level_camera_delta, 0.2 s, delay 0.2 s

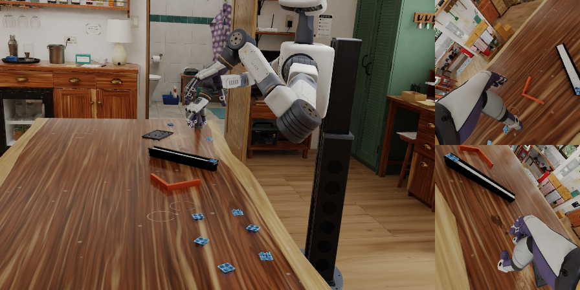R -70 493 1985, 0 100 -1, -70 0 -71, 26, tips 16 18 107, 16 75 107, 6 44 74, -10 41 66, -21 39 60. L -23 269 1439, 0 100 0, 100 0 -9, 96, tips 15 12 123, 21 -106 124, 4 -106 125, -13 -107 122, -28 -104 102. Base. Camera 574, 1 28 96, 100 -5 0

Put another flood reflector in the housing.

R482514584500508500501t500500500i500500500m500500500r500500500l500500499 L500500500500500500500 B500500500
